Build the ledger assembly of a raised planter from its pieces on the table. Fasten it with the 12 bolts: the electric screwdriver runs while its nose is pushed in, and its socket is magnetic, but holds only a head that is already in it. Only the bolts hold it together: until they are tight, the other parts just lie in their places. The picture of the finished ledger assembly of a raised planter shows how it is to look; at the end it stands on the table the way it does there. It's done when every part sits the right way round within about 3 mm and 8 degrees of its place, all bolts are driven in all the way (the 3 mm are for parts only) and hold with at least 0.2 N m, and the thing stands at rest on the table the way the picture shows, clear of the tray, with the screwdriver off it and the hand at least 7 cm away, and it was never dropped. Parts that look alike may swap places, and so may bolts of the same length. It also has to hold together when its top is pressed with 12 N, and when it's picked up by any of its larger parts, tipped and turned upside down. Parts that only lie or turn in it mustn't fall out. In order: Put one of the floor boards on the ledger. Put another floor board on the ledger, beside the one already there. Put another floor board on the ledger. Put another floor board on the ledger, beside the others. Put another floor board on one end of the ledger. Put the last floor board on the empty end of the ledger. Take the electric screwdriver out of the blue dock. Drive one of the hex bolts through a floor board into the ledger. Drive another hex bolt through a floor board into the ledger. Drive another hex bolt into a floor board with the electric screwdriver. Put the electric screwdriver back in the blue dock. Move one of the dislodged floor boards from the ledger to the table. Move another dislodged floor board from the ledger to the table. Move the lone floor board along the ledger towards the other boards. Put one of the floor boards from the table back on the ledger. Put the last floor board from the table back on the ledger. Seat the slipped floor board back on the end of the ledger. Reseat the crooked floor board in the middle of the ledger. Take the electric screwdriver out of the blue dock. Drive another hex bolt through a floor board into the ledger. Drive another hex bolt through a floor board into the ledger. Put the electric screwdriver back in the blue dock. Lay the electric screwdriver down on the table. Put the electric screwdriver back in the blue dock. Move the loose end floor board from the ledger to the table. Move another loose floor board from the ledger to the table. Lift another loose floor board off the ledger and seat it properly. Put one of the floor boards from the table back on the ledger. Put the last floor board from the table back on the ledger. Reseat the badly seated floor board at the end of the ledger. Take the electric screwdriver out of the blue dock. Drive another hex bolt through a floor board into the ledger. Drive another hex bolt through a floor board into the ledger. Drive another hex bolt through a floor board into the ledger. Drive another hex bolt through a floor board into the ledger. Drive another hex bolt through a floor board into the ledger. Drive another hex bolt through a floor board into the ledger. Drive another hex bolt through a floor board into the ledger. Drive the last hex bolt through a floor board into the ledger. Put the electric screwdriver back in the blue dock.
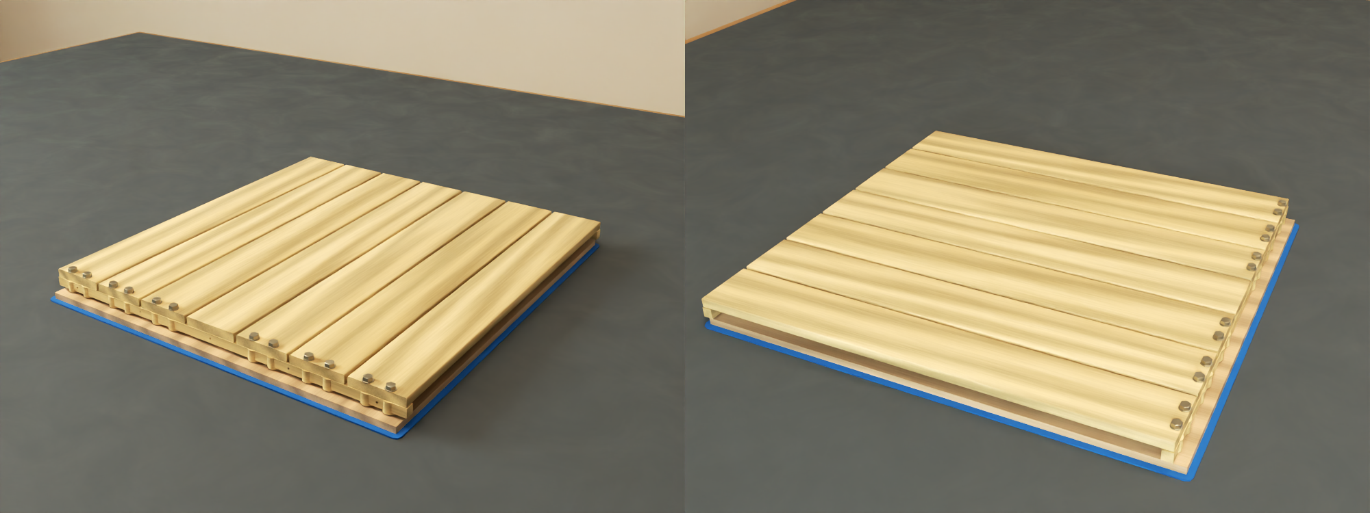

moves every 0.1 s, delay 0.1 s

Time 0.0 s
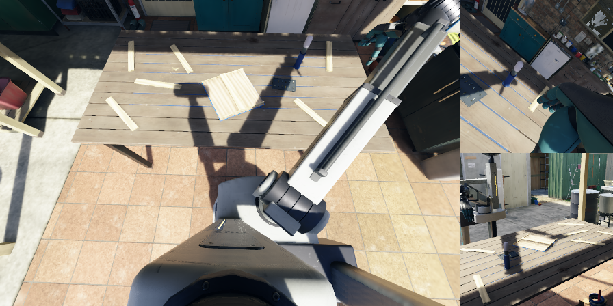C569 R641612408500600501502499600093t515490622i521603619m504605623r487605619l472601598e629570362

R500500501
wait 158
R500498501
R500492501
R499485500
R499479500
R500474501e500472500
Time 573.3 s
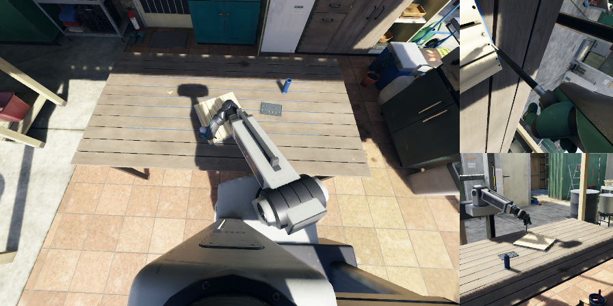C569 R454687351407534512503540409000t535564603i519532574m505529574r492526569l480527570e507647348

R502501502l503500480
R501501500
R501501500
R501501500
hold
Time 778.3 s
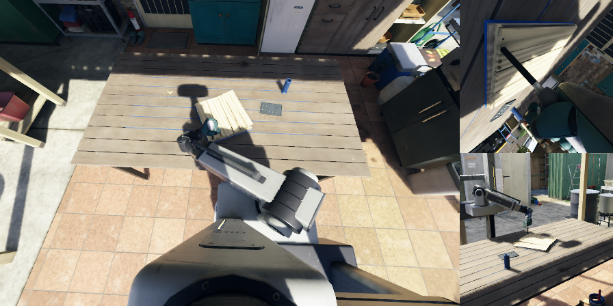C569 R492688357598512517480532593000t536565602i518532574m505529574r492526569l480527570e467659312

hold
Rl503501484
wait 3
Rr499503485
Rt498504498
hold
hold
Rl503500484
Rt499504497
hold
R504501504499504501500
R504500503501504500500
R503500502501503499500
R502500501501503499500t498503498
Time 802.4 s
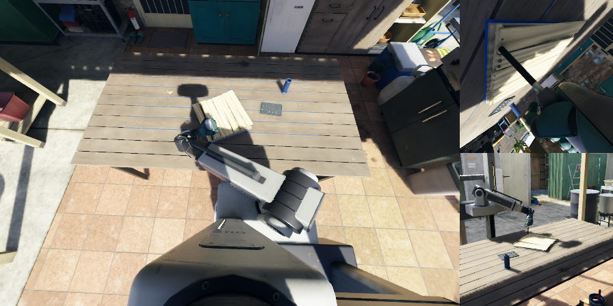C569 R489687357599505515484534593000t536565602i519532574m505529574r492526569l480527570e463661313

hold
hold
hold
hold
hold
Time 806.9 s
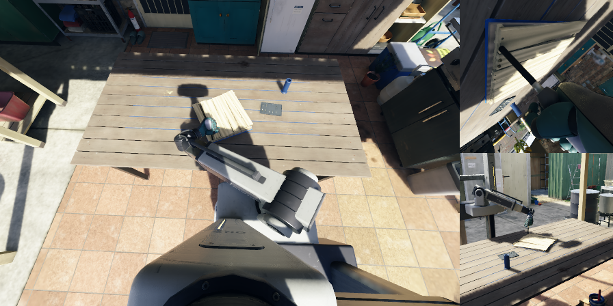C569 R489687357599505514485535593000t535565602i518532574m505529574r492526569l480527569e463661313

R501500501500500500500
Rr499503485
Rt499502498
hold
hold
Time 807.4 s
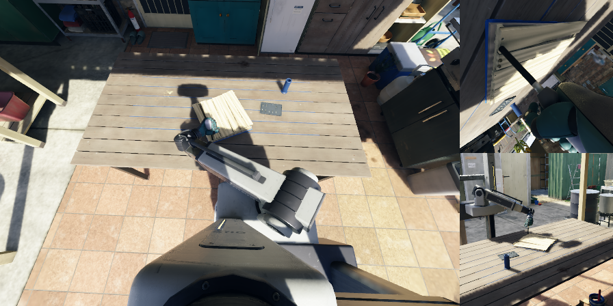C569 R489687357599505514485535592000t535565601i518532574m505529574r492526569l480527569e463661313

Rt499502499
hold
hold
Rt499502500
hold
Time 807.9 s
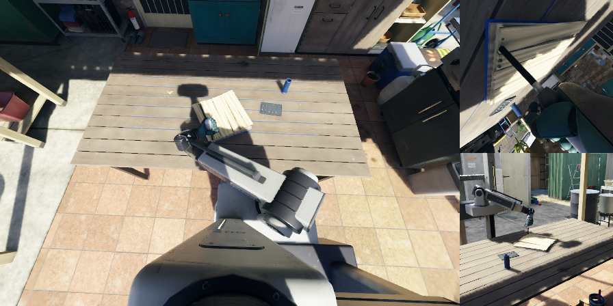C569 R489687357599505514485535592000t535565601i518532574m505529574r492526569l480527569e463661313

Rl503502479
hold
hold
hold
hold
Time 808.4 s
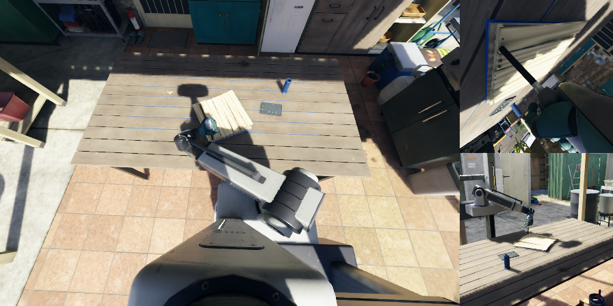C569 R489687357599505514485535592000t535565602i518532574m505529574r492526569l480527569e463661313

Rt499503498
Rl502501479
hold
hold
hold
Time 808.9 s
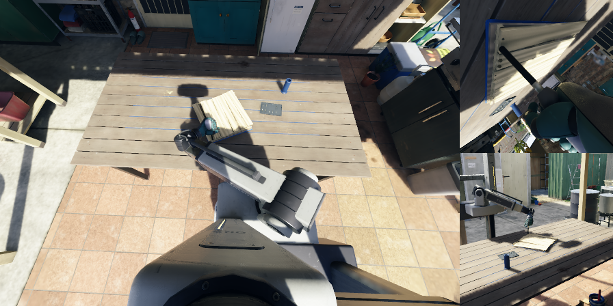C569 R489687357599505514485535592000t536565602i518532574m505529574r492526569l480527569e463661313

Rt498503498
hold
hold
hold
Rt499503498
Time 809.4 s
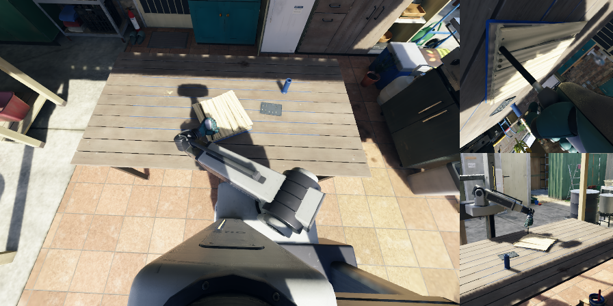C569 R489687357599505514485535592000t535565601i518532574m505529574r492526569l480527569e463661313

hold
hold
hold
hold
hold
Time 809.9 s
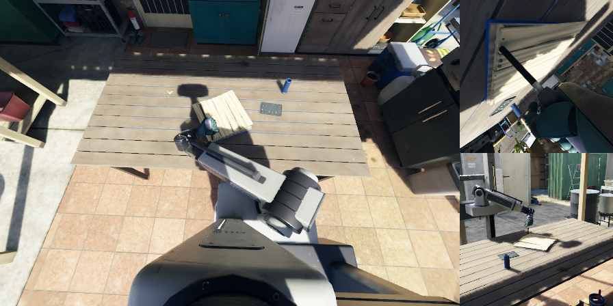C569 R489687357599505514485535592000t536565601i518532574m505529574r492526569l480527569e463661313

Rt499503499
hold
hold
hold
Rl503502479
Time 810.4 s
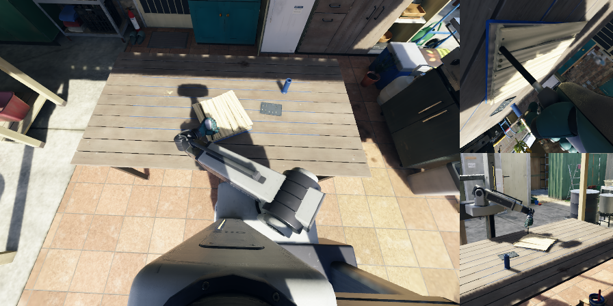C569 R489687357599505514485536592000t536565602i518532574m505529574r492526569l480527569e463661313

hold
hold
hold
Rt498504498
Rl502501479
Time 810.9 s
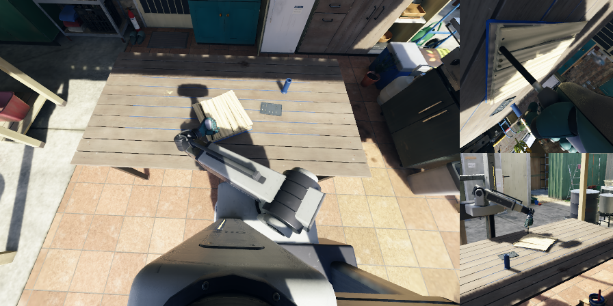C569 R489687357599505514485535592000t536565602i518532574m505529574r492526569l480527569e463661313

hold
hold
hold
hold
hold
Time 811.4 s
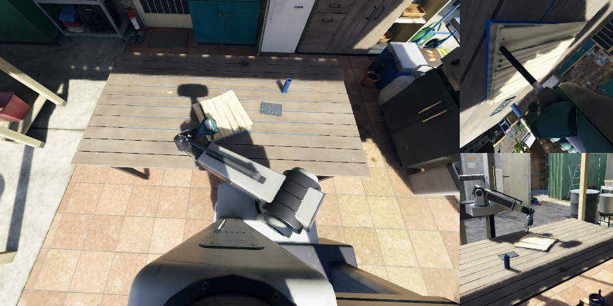C569 R489687357599505514485536592000t536565602i518532574m505529574r492526569l480527569e463661313

hold
hold
hold
Rt498503497
hold
